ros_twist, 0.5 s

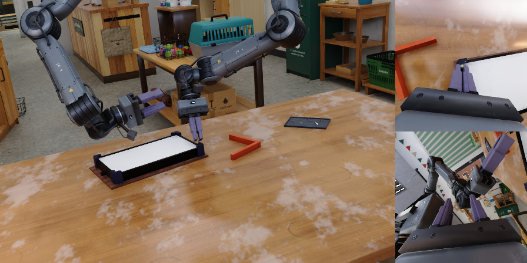R 166 -185 192, -27 95 17, -39 6 -92, 42. L 190 -80 60, 58 2 -81, 5 -100 2, 6. Base. Camera 1551 -229 583, -93 10 -35, 14 98 -10

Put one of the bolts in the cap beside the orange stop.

right_twist: {linear: {x: 0.000, y: 0.000, z: 0.000}, angular: {x: 0.00, y: 0.00, z: 0.00}}
right_gripper: {position: 0.042}
left_twist: {linear: {x: 0.001, y: -0.002, z: -0.006}, angular: {x: 0.00, y: 0.00, z: 0.00}}
left_gripper: {position: 0.005}
cmd_vel: {linear: {x: 0.000, y: 0.000}, angular: {z: 0.000}}
